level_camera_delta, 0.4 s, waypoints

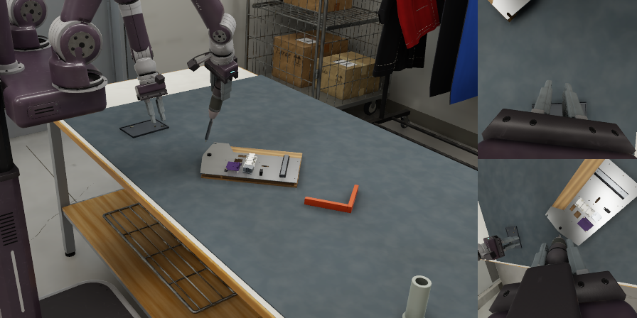R -39 587 1601, -2 92 38, 64 31 -70, 36. L -257 771 1821, 23 94 -24, -90 11 -43, 24. Base. Camera 845, 1 45 89, 100 -2 0

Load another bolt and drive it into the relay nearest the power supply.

R580507494479517483490 L474517591534524524500 B500500500
